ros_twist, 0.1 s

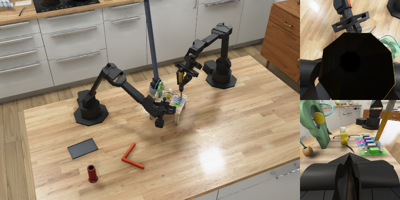R 267 -44 108, -67 63 -39, 68 73 2, 0. L 281 31 239, 14 -42 -90, -94 -33 1, 28. Camera 1589 -671 1310, -73 28 -63, 37 93 -1

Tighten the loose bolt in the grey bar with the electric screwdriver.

right_twist: {linear: {x: 0.000, y: 0.000, z: 0.000}, angular: {x: 0.00, y: 0.00, z: 0.00}}
right_gripper: {position: 0.000}
left_twist: {linear: {x: 0.003, y: 0.010, z: -0.014}, angular: {x: 0.00, y: 0.00, z: 0.00}}
left_gripper: {position: 0.023}
